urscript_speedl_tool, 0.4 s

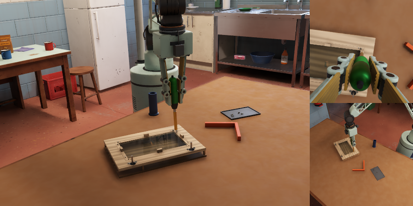R 50 399 1123, -1 100 4, 94 -1 35, 31. Base. Camera 574, -2 35 94, 100 5 0

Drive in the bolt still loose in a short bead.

speedl(in_tool([-0.004, 0.001, 0.009, 0.00, 0.00, 0.00]), a=5)
rq_move(226)
set_base([0.000, 0.000, 0.000])
